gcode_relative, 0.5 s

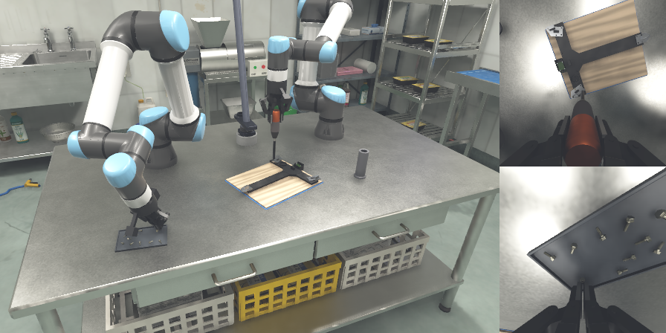R 540 -489 31, -32 26 -91, -63 -77 0, 2. L 262 27 215, 0 0 -100, 0 -100 0, 35. Camera 1451 -522 700, -82 31 -48, 35 94 0

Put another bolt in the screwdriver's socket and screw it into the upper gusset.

T1 G91 G1 X-0.8 Y1.4 Z17.4 A-0.4 B0.3 C-1.0 S0.1
T2 G91 G1 X-0.1 Y0.1 Z-4.6 A0.0 B0.0 C0.0 S0.3
